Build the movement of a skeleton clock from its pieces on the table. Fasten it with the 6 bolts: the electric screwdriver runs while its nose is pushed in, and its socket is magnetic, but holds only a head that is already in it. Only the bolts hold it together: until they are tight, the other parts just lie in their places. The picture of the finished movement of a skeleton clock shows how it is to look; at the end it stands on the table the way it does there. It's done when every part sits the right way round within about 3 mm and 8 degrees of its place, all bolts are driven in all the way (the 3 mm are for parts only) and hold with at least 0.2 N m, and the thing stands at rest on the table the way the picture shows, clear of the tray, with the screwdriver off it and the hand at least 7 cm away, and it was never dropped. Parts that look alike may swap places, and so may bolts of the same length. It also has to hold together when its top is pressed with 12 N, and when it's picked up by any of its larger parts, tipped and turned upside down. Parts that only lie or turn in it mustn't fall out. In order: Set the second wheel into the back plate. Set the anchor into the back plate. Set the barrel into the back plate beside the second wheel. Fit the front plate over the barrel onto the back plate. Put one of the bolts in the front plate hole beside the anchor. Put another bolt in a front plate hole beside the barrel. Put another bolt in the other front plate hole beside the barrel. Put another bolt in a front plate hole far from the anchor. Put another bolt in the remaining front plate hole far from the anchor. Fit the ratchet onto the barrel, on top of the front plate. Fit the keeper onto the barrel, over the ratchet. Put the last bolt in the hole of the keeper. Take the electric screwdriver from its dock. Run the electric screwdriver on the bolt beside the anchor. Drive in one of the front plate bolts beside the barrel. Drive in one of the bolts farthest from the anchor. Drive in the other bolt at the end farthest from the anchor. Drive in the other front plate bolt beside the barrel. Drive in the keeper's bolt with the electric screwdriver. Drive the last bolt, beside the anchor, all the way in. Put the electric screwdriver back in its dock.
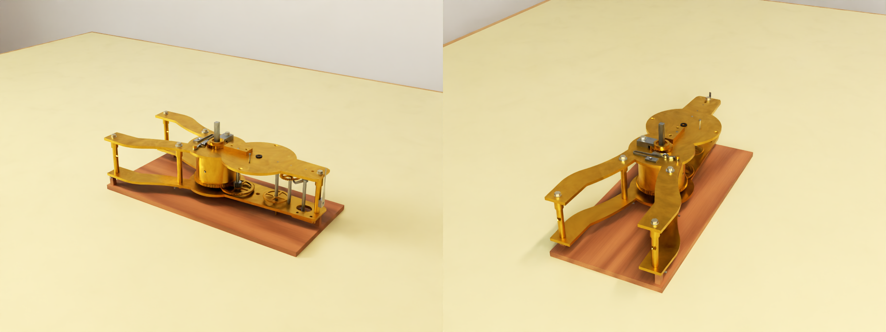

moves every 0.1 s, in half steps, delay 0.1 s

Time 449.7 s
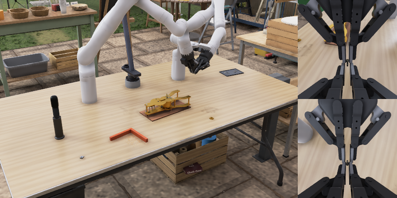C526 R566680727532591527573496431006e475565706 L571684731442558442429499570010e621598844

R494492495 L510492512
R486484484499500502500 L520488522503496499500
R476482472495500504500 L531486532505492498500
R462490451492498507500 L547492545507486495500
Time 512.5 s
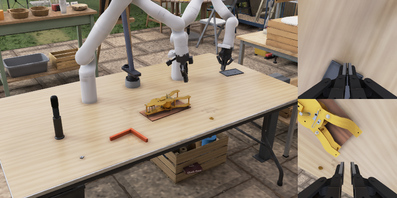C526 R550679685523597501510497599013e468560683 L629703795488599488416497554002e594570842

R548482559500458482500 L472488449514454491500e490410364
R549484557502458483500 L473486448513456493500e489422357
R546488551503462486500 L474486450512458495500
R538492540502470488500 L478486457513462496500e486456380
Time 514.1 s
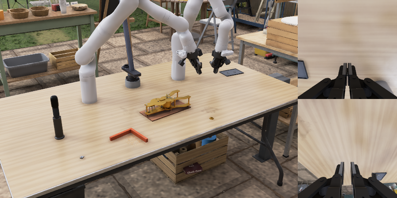C526 R570678705537591519461497592013e474566677 L606692757486597518417498444002e581547763

L459484436515448515500
L463486433514444516500
L463486433511442517500
L459486431509442521500
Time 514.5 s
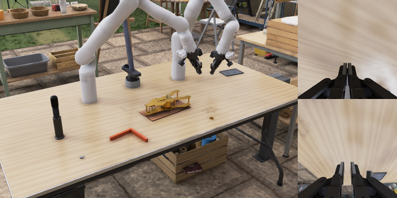C526 R570678705537591519461497592013e474566677 L597688741467593517451499413002e581552747

L457484430507442522500
L459482431504440522500
L461482432502440522500
L461484432500440522500
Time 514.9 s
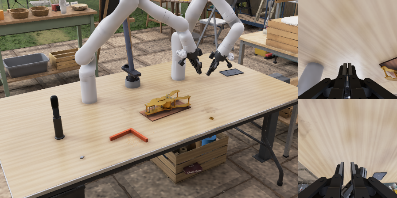C526 R570678705537591519461497592013e474566677 L589683725449586503493499400002e584555743

L463486433498444521500
L471488440496448521500
L477490449494458515500
L485494468494470511500
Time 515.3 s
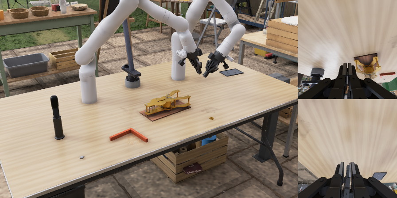C526 R570678705537591519461497592013e474566677 L582681712441579481530500405002e586555743

L491496482496482507500
hold
hold
hold
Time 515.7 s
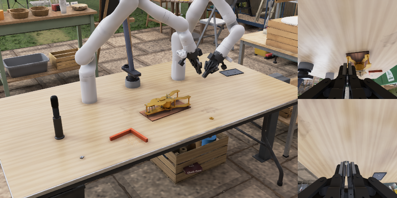C526 R570678705537591519461497592013e474566677 L581680710441576475538499407002e587555744

hold
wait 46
R502502501
R506506501
R511514501499500497500
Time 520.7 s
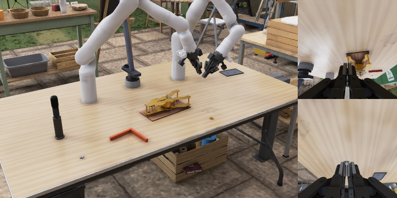C526 R571678706537591519461497592013e474566677 L581680710440576475538499407002e587555744

R511520501
R510520503
R506516501500502500500
R506510501
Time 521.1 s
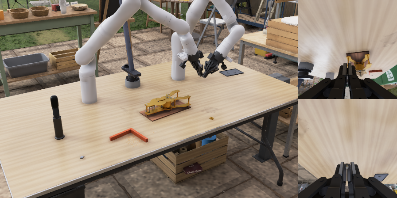C526 R573682706538591519461498592013e477568677 L581680710440576475538499407002e587555744

hold
R502502501
R502500501
hold
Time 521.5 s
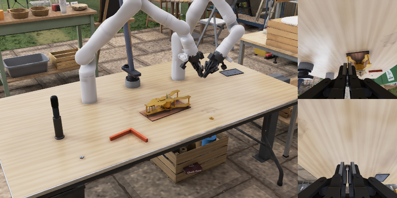C526 R573683706538591518461498592013e478569678 L581680710440576475538499407002e587555744

R500500500500500500487
hold
hold
hold
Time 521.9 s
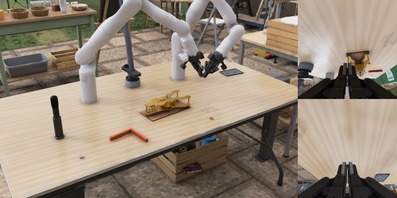C526 R574683706538591518461498592005e478569678 L581680710440576475538499407002e587555744

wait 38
L500500500500500500504
hold
hold
hold
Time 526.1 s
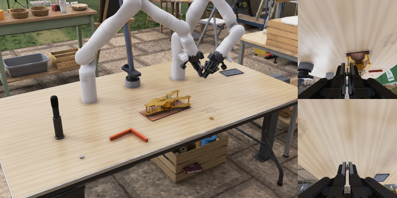C526 R573683706538591518461498592005e478569678 L581680710440576475538499407010e587555744

R500498500 L500498500
R498494499 L504494502
R488488496499502502500 L510486507
R475488492497508505500 L519480515
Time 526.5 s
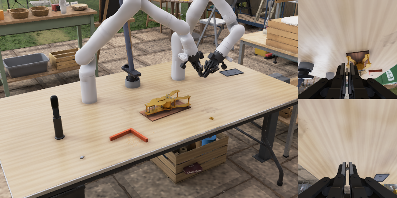C526 R572682706538591518462498592005e477568678 L582679711440576475538499407010e586555745

R458492485496516512500 L530480525501500498500
R436500476496526521500 L544484537503502495500
R417506465494534529500 L552494552503504490500
R402514458496542534500 L556508565505504487500
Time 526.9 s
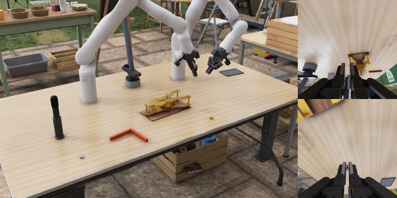C526 R559681701528596510479496598005e472563683 L591676718443579477536499407010e587553749

R396520461497542537500 L557516577507504486500
R405526462498540535500 L557516582506504485500
R426530473500532530500 L560516583507504483500
R449536480502522522500 L560518583507504483500
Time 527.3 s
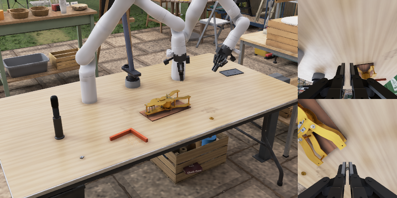C526 R541684695509600504506496600005e471562685 L601679733451585481534498406010e588553753

R471534487502514513500 L563522583507504483500
R490524493 L563524583507504483500
R499516497499502502500 L564524581507504483500
R501506498 L564522581507504483500e520508508
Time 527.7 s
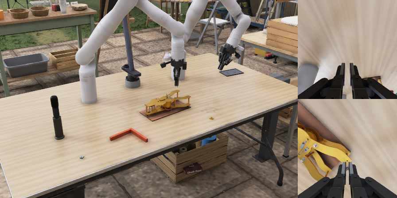C526 R535690693501600504515496599005e474565684 L616684753462592486531498405010e593553758

L561520582507504483500
L561518586507504483500
L562518589505504482500
L561520586505504482500
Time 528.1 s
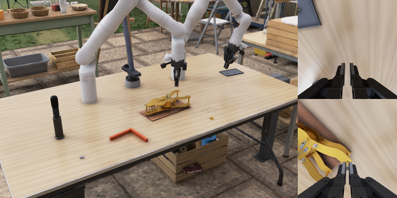C526 R535690693501600504515496599005e474565684 L627688768472595490528498404010e597555760

L561522586505504482500
L561524586505504482500
L562522589505504482500
L561518586505504482500
